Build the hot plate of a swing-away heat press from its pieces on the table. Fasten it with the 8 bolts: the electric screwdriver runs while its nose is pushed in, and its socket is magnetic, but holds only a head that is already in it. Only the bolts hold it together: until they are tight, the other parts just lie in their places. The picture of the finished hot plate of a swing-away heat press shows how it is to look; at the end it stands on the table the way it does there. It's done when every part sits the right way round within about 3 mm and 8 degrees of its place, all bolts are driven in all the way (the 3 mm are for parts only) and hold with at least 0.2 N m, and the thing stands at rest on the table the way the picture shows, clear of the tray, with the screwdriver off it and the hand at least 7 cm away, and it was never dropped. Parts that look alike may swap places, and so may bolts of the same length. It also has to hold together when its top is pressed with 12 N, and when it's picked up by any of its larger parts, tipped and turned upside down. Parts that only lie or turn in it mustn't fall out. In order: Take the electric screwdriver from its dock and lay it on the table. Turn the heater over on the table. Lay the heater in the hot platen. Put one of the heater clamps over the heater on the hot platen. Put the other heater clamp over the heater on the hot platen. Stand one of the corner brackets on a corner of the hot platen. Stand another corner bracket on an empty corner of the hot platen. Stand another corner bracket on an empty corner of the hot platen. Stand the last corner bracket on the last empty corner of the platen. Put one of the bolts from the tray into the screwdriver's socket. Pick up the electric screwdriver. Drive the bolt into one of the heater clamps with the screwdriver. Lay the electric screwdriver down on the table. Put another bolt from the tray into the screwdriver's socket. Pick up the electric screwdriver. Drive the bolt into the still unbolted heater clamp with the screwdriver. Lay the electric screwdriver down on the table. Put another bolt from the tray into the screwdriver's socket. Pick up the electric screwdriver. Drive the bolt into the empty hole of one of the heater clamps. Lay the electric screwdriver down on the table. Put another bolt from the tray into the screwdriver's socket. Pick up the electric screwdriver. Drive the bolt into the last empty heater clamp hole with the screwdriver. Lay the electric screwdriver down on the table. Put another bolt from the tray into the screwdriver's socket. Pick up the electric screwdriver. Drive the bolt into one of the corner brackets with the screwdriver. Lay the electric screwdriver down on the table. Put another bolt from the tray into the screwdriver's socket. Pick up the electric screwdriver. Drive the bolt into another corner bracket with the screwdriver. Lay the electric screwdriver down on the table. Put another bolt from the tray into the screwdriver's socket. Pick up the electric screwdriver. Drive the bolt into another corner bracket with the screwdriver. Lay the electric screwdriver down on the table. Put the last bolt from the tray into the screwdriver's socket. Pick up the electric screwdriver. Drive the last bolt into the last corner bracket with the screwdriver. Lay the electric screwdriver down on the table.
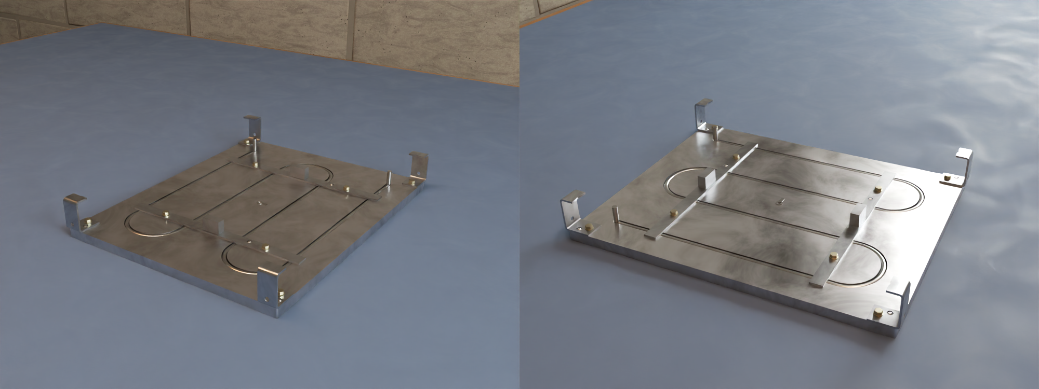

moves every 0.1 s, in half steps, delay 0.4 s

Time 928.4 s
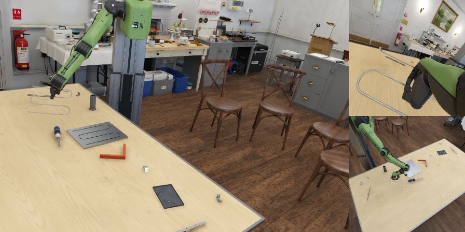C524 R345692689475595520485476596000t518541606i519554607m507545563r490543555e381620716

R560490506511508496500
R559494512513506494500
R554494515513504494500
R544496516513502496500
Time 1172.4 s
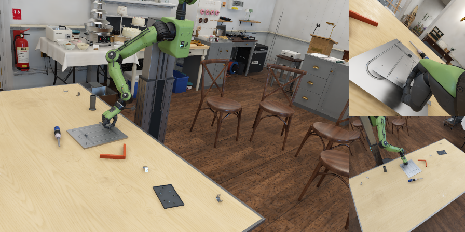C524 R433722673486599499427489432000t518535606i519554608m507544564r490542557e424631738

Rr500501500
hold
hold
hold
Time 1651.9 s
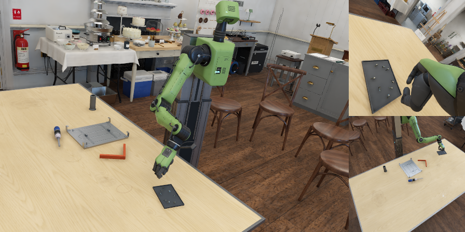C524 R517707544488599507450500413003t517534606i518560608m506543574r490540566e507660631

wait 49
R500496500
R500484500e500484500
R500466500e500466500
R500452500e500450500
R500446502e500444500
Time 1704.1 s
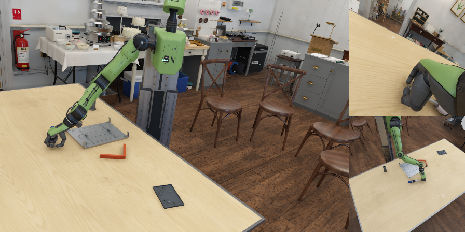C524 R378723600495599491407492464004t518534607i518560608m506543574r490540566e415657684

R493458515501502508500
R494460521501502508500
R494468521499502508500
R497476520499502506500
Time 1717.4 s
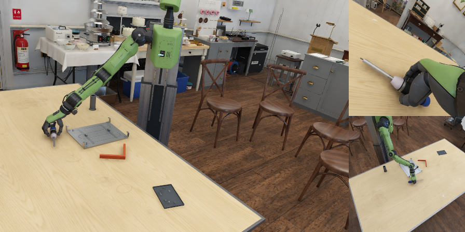C524 R366721632499600500407499464032t516526623i523572625m506574624r490540564e413655710

Rt502525491m500488496r500501497
Rm499488496
Rr500501498
Ri498485496r500501499
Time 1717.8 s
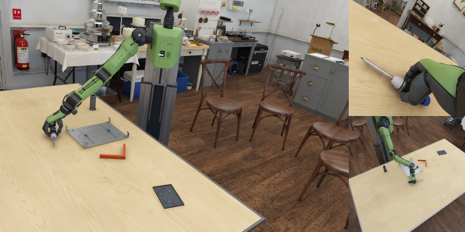C524 R366721632499600500407499464027t516528623i524570625m506570624r490540560e413655710

Rr500501499
Rr500501499
hold
hold
hold
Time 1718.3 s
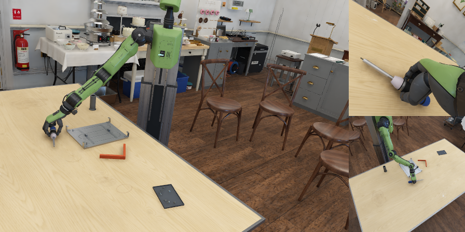C524 R366721632499600500407499464026t516528623i524569625m506570624r490542557e413655710

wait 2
R502492500
R502482500
R500468498499500504500
R501458496499502504500
R502460498
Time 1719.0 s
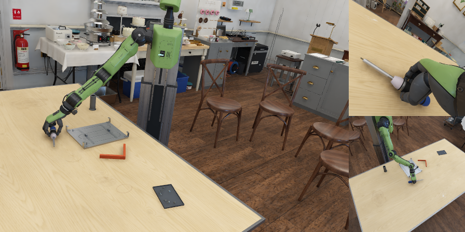C524 R366721632499600500407499464026t516528623i524569625m506570624r490543556e413655710

R502470498502502502500t503525491
R500484500
hold
R500496500
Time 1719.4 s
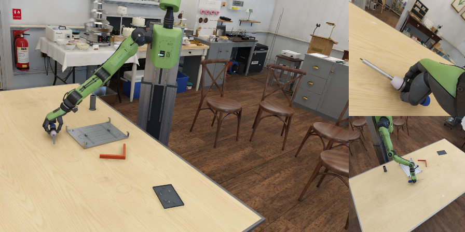C524 R366715632497600500406497465027t515528623i524569625m506570624r490543556e411655711

hold
hold
hold
hold
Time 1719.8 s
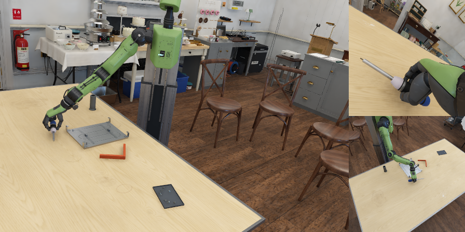C524 R366712632496600501406497466027t516528623i524569625m506569624r490543556e411654712

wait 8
Rm500489497
hold
hold
hold
hold
hold
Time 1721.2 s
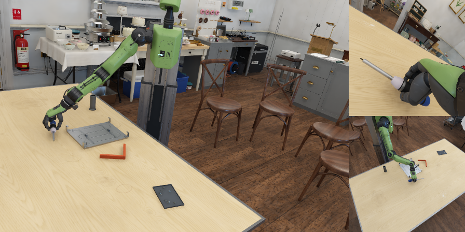C524 R366712632496600501406497466027t516528623i524569625m506570625r490543556e411654712

hold
hold
hold
hold
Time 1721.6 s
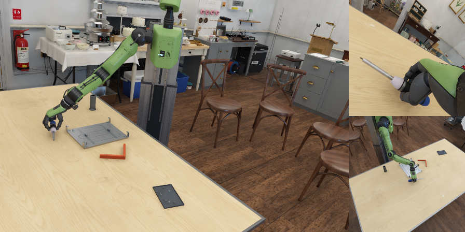C524 R366712632496600501406497466027t516528623i524569625m506570625r490543556e411654712

hold
hold
hold
hold
Rm500488496
hold
hold
Rm499488496
hold
Rt503525491
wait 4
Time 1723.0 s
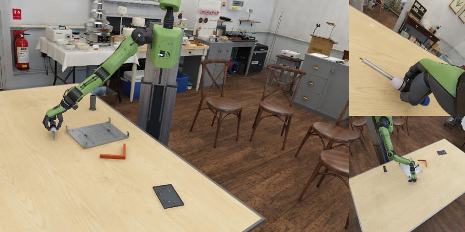C524 R366712632496600501406497466027t516528623i524569625m507570625r490543556e411654712

hold
Rt503526491
hold
hold
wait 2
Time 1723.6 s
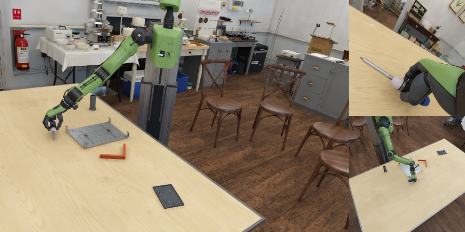C524 R366712632496600501406497466027t516528623i524569625m507569625r490543556e411654712

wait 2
R500488500500500502500
R500470502502502502500
R504456503503498505500
R517458497505484507500
R527470497507472509500
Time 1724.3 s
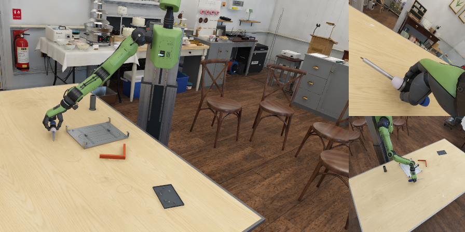C524 R366712632496600501406497466027t516528624i524569625m507569625r490543556e411654712

R530482503510466510500
R529488507512466512500
R530486505512466512500
R532482503510466512500
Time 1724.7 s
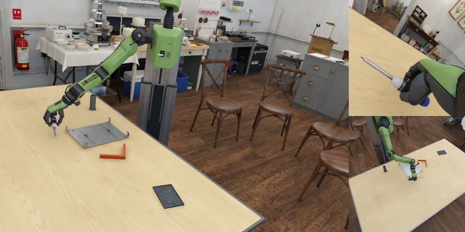C524 R367704632491600503409493459027t516528624i524569625m507569625r490543556e409654713

R534482504510466512500
R534482506510466514500
R533482508510466514500
R533484508510466514500
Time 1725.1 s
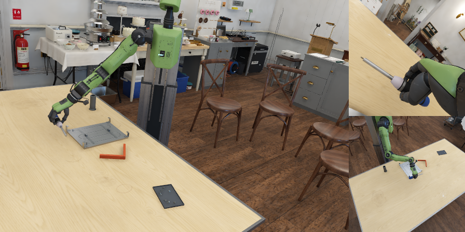C524 R373701633482598508422491438026t516528624i524569625m507569625r490543556e408655718

R533484508508466514500
R533484508507466515500
R533482508507466515500
R533482508506466515500
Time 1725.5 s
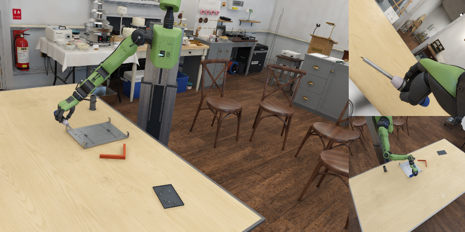C524 R379697635470595509441489420026t517528624i524569625m507569625r490543556e407657723

R533482508506466515500
R533482508506466515500
R535482508505466517500
R535484508503466517500
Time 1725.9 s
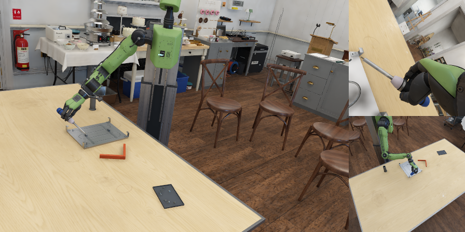C524 R384694636457590505464489407026t517528624i524569625m507569625r490543556e407657729

R533482508503466517500
R532484512503468517500
R534484512501468516500
R536484512501466518500
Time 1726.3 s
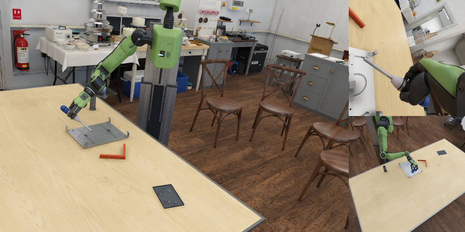C524 R391690637446584497489489401026t517528624i524569625m507569625r490543556e405657734

R536484512501466518500
R536486514501466518500
R534488512499468518500t501526491
R534488512499468518500
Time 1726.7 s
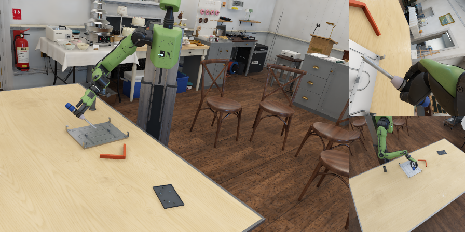C524 R397686639438577484514491401026t517528624i524569625m507569625r490543556e404656740

R536486514497468518500
R538486515497466518500
R538488515497466518500
R540490515495466517500
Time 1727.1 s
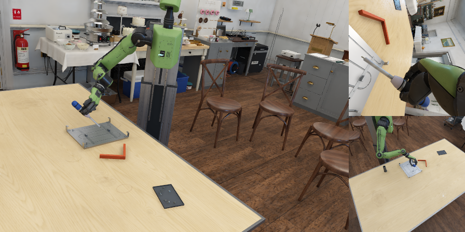C524 R404683640434568469539495408026t517528624i524569625m507569625r490543556e402654745

R540488515495466517500
R540488515493468517500
R542490517493466517500
R543492520491466515500
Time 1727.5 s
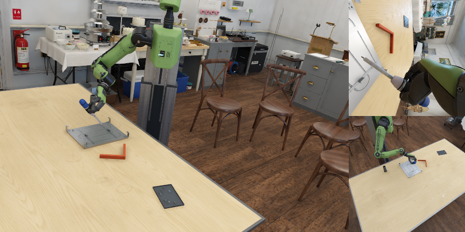C524 R411680642435559451560500420026t517528624i524569625m507569625r490543556e400652750

R545494522491466515500
R541494521492470513500
R531496518492476509500
R524498514493480507500t500525491
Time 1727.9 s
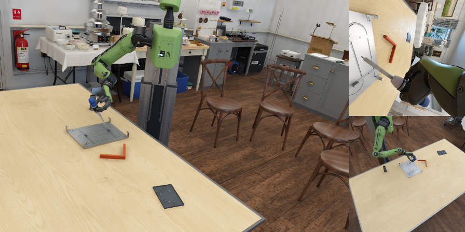C524 R420678644443548434577505437026t517528624i524569625m507569625r490543556e398649755

R522498514495484507500
R522498516495484507500
R523498518495482505500
R523500520493482505500
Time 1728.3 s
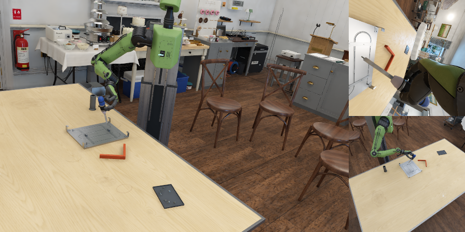C524 R428676648453540421588509453026t517528624i524569625m507569625r490543556e397647760

R523502520493484505500
R524504524493482505500
R529504531491478507500
R525504531491482505500
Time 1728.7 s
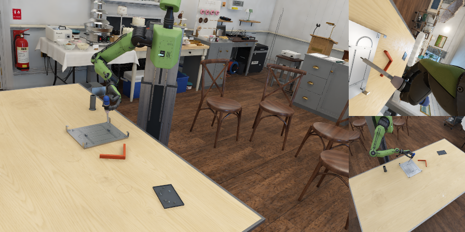C524 R433676651462534414593511464026t516528624i524569625m507569625r490543556e396645763

R513502517495490503500
R503500505
R500500500500500500500
hold
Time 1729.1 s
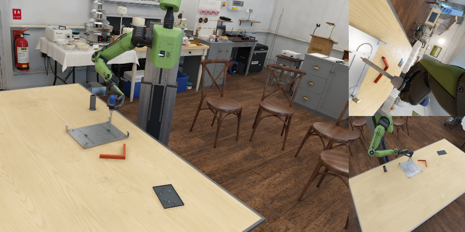C524 R439677656473527408596514476026t516528624i524569625m507569625r490543556e396643767

hold
hold
B500500501
R502498498500498500500 B495500510
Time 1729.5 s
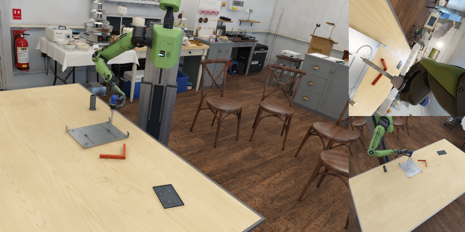C524 R440677657475526407597514478026t516528624i524569625m507569625r490543556e396642769

R508492499498496500500 B487500527
R513480504496492499500 B479499542
R517476509496490497500 B476499546
R511484506498492498500 B480499538
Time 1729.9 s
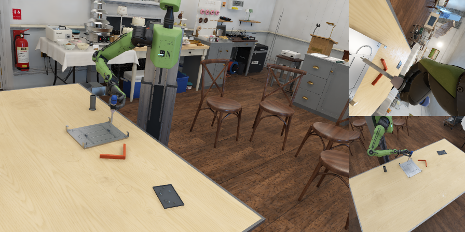C524 R440677657475526407597514478026t516528624i524569625m507569625r490543556e397642769

R500500498500500500500 B489500520
R491514492502506502500
R488520490504510503500
R493514495
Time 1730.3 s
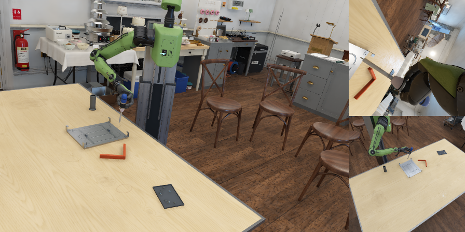C524 R455674660492524403599512495026t516528624i524569625m507569625r490543556e394640764

R498506502502504500500
hold
hold
hold
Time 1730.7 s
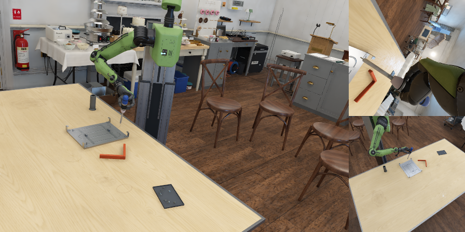C524 R455677659489526404599514493026t516528624i524569625m507569625r490543556e395641764

R500500500
hold
hold
hold
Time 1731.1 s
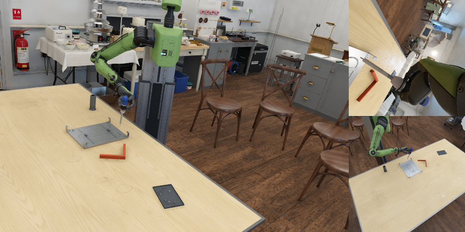C524 R454677659489526404599514492026t516528624i524569625m507569625r490543556e395642764

hold
hold
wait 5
Rt502525491
hold
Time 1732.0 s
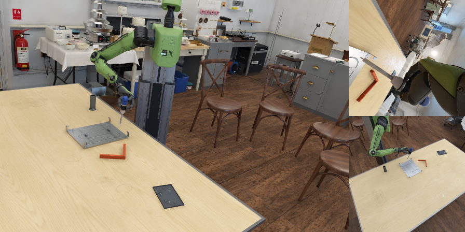C524 R454677659489526404599514492026t516528624i524569625m507569625r490543556e395642764

hold
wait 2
Rt501525491
hold
hold
